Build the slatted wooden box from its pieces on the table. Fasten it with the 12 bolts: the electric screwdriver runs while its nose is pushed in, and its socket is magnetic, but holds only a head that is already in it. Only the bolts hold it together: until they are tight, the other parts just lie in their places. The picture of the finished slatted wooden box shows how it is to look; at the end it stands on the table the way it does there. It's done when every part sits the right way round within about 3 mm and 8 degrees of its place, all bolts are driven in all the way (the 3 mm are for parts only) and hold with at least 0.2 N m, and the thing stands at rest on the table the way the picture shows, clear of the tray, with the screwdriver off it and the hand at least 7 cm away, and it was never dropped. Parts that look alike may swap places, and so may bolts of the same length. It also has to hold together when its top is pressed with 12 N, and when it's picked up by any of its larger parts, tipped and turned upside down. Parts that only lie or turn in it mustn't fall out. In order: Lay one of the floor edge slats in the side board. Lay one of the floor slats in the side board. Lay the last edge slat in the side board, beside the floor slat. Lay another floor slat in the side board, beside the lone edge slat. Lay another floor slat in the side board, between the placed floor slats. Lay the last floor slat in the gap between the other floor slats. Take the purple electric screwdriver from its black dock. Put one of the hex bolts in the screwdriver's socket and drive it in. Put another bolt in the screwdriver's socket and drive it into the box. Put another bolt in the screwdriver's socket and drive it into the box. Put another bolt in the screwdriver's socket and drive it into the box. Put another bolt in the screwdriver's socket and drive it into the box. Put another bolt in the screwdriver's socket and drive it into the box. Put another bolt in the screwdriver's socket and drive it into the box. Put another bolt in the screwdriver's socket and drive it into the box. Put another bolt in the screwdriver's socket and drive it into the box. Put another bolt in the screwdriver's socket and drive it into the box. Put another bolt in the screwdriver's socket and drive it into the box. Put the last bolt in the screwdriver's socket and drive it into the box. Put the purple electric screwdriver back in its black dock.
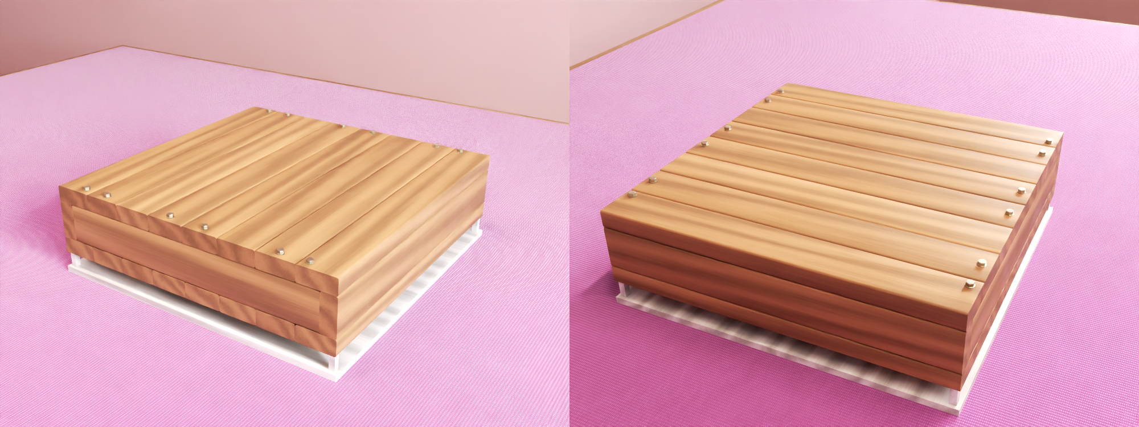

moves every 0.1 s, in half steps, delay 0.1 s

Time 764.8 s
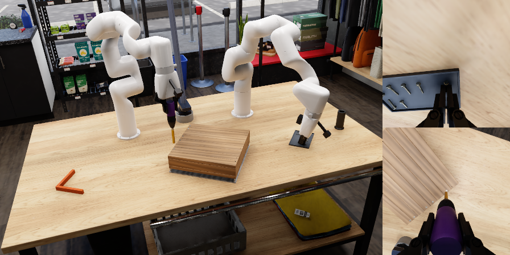C529 R469661587505599491413500450036e398593675 L621728615483598512444500417002e580603672

R554486497502518490500 L487462495495512505500
R576482500503522486500 L469462490491522510500
R589480499504528484500 L449470483488534516500
R601476498506530483500 L434480482485544521500
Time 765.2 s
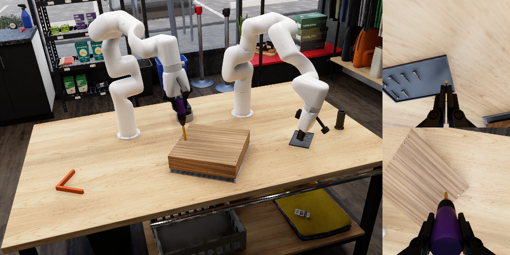C529 R482658587512599493408508463036e401593671 L617721613479597509435493425002e578601677

R600478496506530483500 L434482484480548522500
R592480494506528483500 L438480485478548521500
R583482496506526485500 L434478484476548521500
R567482496505520487500 L434480484476546521500
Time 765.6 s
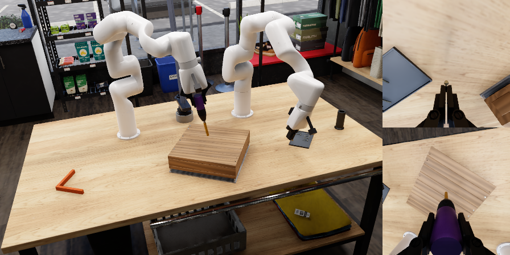C529 R502655586521598494403520483036e408593662 L603717609468594505416473453002e576599680

R548488497504514491500 L436482482474544520500
R529492499503508495500 L435482478474544520500
R515494499501504496500 L435484480472544520500
L435484480469544519500
